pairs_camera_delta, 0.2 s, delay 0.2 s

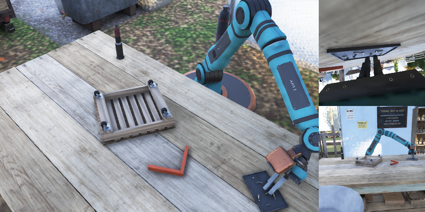R 376 285 954, -65 76 7, 58 55 -60, 10. Base. Camera 889, -1 -73 -68

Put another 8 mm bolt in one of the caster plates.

position x=+0 y=+4 z=+4 rotation rx=+0.0 ry=+0.0 rz=+0.0 | base forward=+0 left=+0 turn_left=+0.0
